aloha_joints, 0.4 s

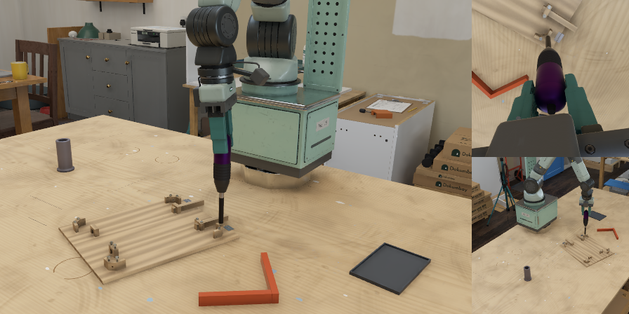R joints -20 27 -7 123 18 32 67, 370 88 204, -4 9 -99, -93 -38 0, 34. Camera 1094 614 485, -78 -53 -33, -57 82 2
[-0.355, 0.472, -0.126, 2.155, 0.309, 0.556, 1.162, 0.37]

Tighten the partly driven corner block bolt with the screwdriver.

[-0.351, 0.482, -0.124, 2.156, 0.312, 0.545, 1.157, 0.00]
